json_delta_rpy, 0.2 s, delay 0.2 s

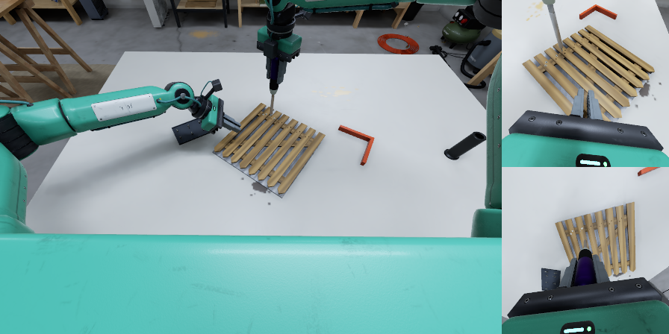R 674 -68 228, -1 -1 -100, -64 -77 1, 29. L 593 54 90, 6 -73 -68, -100 -2 -7, 7. Base. Camera 125 1 601, 52 0 -86, 1 -100 0

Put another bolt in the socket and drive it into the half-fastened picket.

{"right": {"position": {"x": 3.3, "y": -0.9, "z": -4.7}, "grip": 0.00}, "left": {"position": {"x": 9.2, "y": 32.5, "z": -8.0}, "rotation": {"roll": 11.6, "pitch": -1.3, "yaw": -6.0}, "grip": 0.08}}
